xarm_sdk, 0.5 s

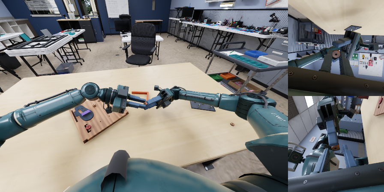R 396 -96 177, -42 89 19, 23 30 -93, 34. L 400 -73 186, -15 -92 -35, 96 -22 17, 19. Base. Head -12 42. Camera 111 -18 494, 73 -16 -67, -21 -98 0
right.set_servo_cartesian([396.3, -95.5, 177.1, -78.7, -19.2, 21.6])
right.set_gripper_position(260)
left.set_servo_cartesian([400.2, -73.3, 186.3, 154.8, 67.1, 53.6])
left.set_gripper_position(146)
base.move(0.0, 0.0, 0.0)
head.move(-12.1, 41.8)

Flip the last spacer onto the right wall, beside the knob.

right.set_servo_cartesian([405.4, -119.0, 172.4, -79.6, -19.3, 21.9])
left.set_servo_cartesian([405.1, -49.6, 189.4, 156.2, 66.3, 54.9])
left.set_gripper_position(0)
base.move(-0.1, 0.3, 0.0)
